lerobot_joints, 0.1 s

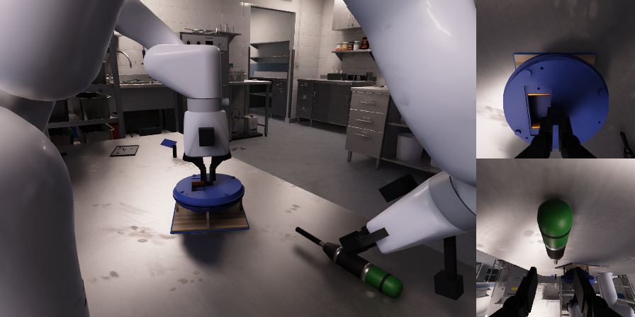R joints 10 27 -35 118 57 76 -149, 510 -362 77, 0 70 -72, -100 0 -1, 52. L joints 45 13 1 123 0 43 110, 401 -23 104, 2 -1 -100, 89 -45 2, 7. Camera 101 -587 343, 54 79 -30, 83 -56 1
{"right_j1.pos": 9.6, "right_j2.pos": 27.2, "right_j3.pos": -34.7, "right_j4.pos": 118.0, "right_j5.pos": 56.7, "right_j6.pos": 76.0, "right_j7.pos": -148.6, "right_grip.pos": 59, "left_j1.pos": 45.3, "left_j2.pos": 12.7, "left_j3.pos": 0.7, "left_j4.pos": 123.3, "left_j5.pos": -0.3, "left_j6.pos": 42.8, "left_j7.pos": 109.7, "left_grip.pos": 8}

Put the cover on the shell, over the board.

{"right_j1.pos": 9.6, "right_j2.pos": 27.2, "right_j3.pos": -34.7, "right_j4.pos": 118.0, "right_j5.pos": 56.7, "right_j6.pos": 76.0, "right_j7.pos": -148.6, "right_grip.pos": 59, "left_j1.pos": 45.3, "left_j2.pos": 13.2, "left_j3.pos": 0.7, "left_j4.pos": 123.5, "left_j5.pos": -0.4, "left_j6.pos": 42.2, "left_j7.pos": 109.8, "left_grip.pos": 0}
